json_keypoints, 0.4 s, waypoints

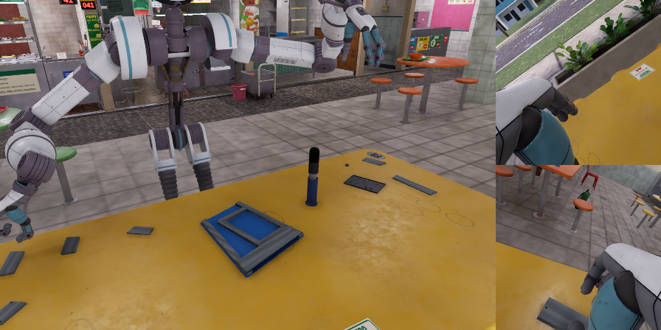R 456 -677 832, 16 -3 -99, -13 -99 1, 27, tips 24 25 133, 25 91 135, 9 55 93. L 611 477 1299, 0 0 -100, -100 0 0, 119, tips 21 14 152, 30 -130 154, 6 -130 154. Base. Camera 1529 -368 1458, -83 38 -42, 43 90 -3
{"right": {"points": [436.5, -672.4, 950.1, 459.2, -653.1, 831.5, 452.9, -699.9, 832.1], "thumb": [24.1, 25.1, 133.2], "index": [24.8, 90.7, 135.1], "middle": [8.5, 54.7, 93.1]}, "left": {"points": [611.1, 476.4, 1418.9, 541.4, 476.3, 1299.0, 680.4, 476.7, 1298.8], "thumb": [21.4, 13.5, 151.9], "index": [29.9, -129.6, 153.6], "middle": [5.8, -130.1, 154.5]}, "base": [0.0, 0.0, 0.000]}

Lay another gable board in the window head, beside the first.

{"right": {"points": [433.0, -680.1, 928.1, 455.5, -662.8, 809.2, 447.1, -709.4, 810.2], "thumb": [24.1, 24.9, 133.2], "index": [24.7, 90.9, 135.1], "middle": [8.5, 53.9, 92.4]}, "left": {"points": [611.3, 476.1, 1419.2, 541.6, 476.1, 1299.3, 680.6, 476.6, 1299.1]}, "base": [0.2, -0.1, 0.000]}
